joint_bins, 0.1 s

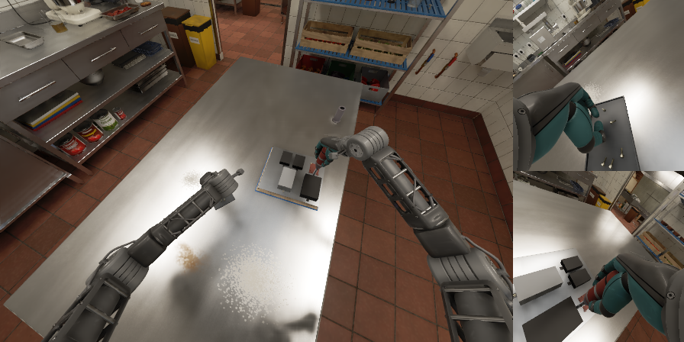R joints 44 44 -39 96 48 -74 22, 621 -256 925, -5 1 -100, 98 20 -5, 27, tips 15 25 124, 24 66 125, 6 67 125, -10 43 56. L joints 35 23 -51 93 2 -102 93, 562 181 793, 1 1 -100, -62 -79 -2, 2, tips 17 -35 106, 18 -59 108, 6 -43 74, -10 -40 66. Torso joints 327. Base. Head 0 58. Camera 228 0 1476, 52 0 -85, 0 -100 0

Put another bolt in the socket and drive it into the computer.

128 128 128 128 128 128 128 32 128 128 128 128 128 128 128 128 128 128 128 128 128 128 128 128 128 128 128 4 128 128 128 128 128 128 128 128 128 128 128 128 128 128 128 128 128 128
